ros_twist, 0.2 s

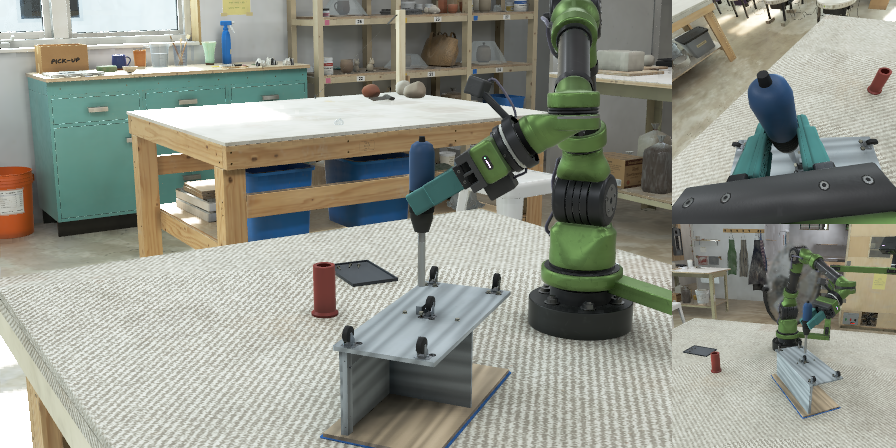R 409 139 286, 57 -62 -53, -74 -68 -1, 32. Camera 1087 1149 540, -46 -85 -23, -88 48 -2

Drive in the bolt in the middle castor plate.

twist: {linear: {x: 0.006, y: 0.000, z: -0.059}, angular: {x: -0.03, y: 0.02, z: -0.05}}
gripper: {position: 0.000}
